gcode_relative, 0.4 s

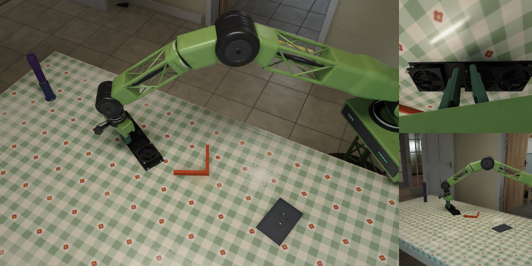R 1059 -254 35, -7 0 -100, 52 -85 -3, 20. Base. Camera 1029 597 1084, -19 -60 -78, -95 30 0

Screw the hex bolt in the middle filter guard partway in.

G91 G1 X-3.4 Y1.6 Z0.6 A2.3 B-0.6 C35.6 S20.0
